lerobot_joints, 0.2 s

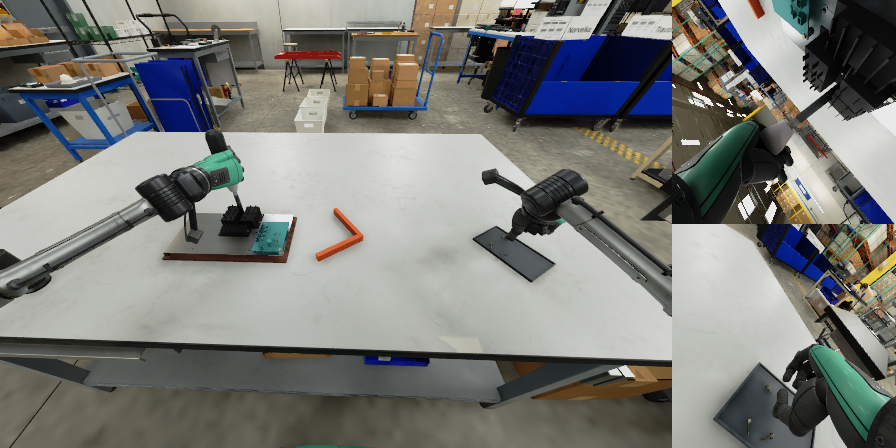R joints 48 54 -29 97 22 -89 70, 598 -428 27, 4 -6 -100, 62 -78 7, 3, tips 18 34 107, 18 60 108, 7 43 74, -10 40 66, -21 39 59. L joints 60 61 -51 104 8 -33 -28, 708 306 152, 85 51 -14, -49 86 15, 0, tips 16 -63 116, 22 -47 118, 5 -31 116, -9 -36 73, -23 -36 70. Torso joints 151. Base. Head 2 29. Camera 200 2 433, 73 2 -69, 3 -100 -1
{"right_j1.pos": 48.0, "right_j2.pos": 53.6, "right_j3.pos": -29.0, "right_j4.pos": 96.7, "right_j5.pos": 22.0, "right_j6.pos": -89.5, "right_j7.pos": 69.9, "right_grip.pos": 3, "right_thumb_x.pos": 17.6, "right_thumb_y.pos": 33.8, "right_thumb_z.pos": 106.6, "right_index_x.pos": 18.2, "right_index_y.pos": 60.5, "right_index_z.pos": 108.2, "right_middle_x.pos": 6.6, "right_middle_y.pos": 43.4, "right_middle_z.pos": 74.2, "right_ring_x.pos": -9.8, "right_ring_y.pos": 39.8, "right_ring_z.pos": 66.1, "right_little_x.pos": -21.5, "right_little_y.pos": 39.3, "right_little_z.pos": 59.1, "left_j1.pos": 60.4, "left_j2.pos": 60.6, "left_j3.pos": -50.9, "left_j4.pos": 104.2, "left_j5.pos": 8.4, "left_j6.pos": -33.0, "left_j7.pos": -28.2, "left_grip.pos": 0, "left_thumb_x.pos": 15.9, "left_thumb_y.pos": -62.6, "left_thumb_z.pos": 116.0, "left_index_x.pos": 22.2, "left_index_y.pos": -47.1, "left_index_z.pos": 118.4, "left_middle_x.pos": 4.5, "left_middle_y.pos": -31.4, "left_middle_z.pos": 116.2, "left_ring_x.pos": -9.4, "left_ring_y.pos": -36.3, "left_ring_z.pos": 73.0, "left_little_x.pos": -22.6, "left_little_y.pos": -35.8, "left_little_z.pos": 70.3, "t1.pos": 150.8, "forward.pos": 0.0, "left.pos": 0.0, "turn_left.pos": 0.0, "pan.pos": 1.5, "tilt.pos": 28.9}

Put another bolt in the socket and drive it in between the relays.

{"right_j1.pos": 48.0, "right_j2.pos": 53.7, "right_j3.pos": -29.0, "right_j4.pos": 96.8, "right_j5.pos": 22.0, "right_j6.pos": -89.5, "right_j7.pos": 69.9, "right_grip.pos": 3, "right_thumb_x.pos": 17.7, "right_thumb_y.pos": 33.6, "right_thumb_z.pos": 106.7, "right_index_x.pos": 18.2, "right_index_y.pos": 60.6, "right_index_z.pos": 108.2, "right_middle_x.pos": 6.6, "right_middle_y.pos": 43.4, "right_middle_z.pos": 74.0, "right_ring_x.pos": -9.8, "right_ring_y.pos": 39.8, "right_ring_z.pos": 66.1, "right_little_x.pos": -21.3, "right_little_y.pos": 39.3, "right_little_z.pos": 59.1, "left_j1.pos": 60.4, "left_j2.pos": 60.8, "left_j3.pos": -51.0, "left_j4.pos": 104.3, "left_j5.pos": 8.2, "left_j6.pos": -33.1, "left_j7.pos": -28.1, "left_grip.pos": 1, "left_thumb_x.pos": 23.9, "left_thumb_y.pos": -73.2, "left_thumb_z.pos": 109.4, "left_index_x.pos": 19.3, "left_index_y.pos": -35.5, "left_index_z.pos": 112.2, "left_middle_x.pos": 4.5, "left_middle_y.pos": -31.9, "left_middle_z.pos": 116.5, "left_ring_x.pos": -9.9, "left_ring_y.pos": -39.8, "left_ring_z.pos": 65.9, "left_little_x.pos": -21.2, "left_little_y.pos": -39.3, "left_little_z.pos": 59.4, "t1.pos": 150.9, "forward.pos": 0.0, "left.pos": -0.2, "turn_left.pos": 0.0, "pan.pos": 1.6, "tilt.pos": 28.9}
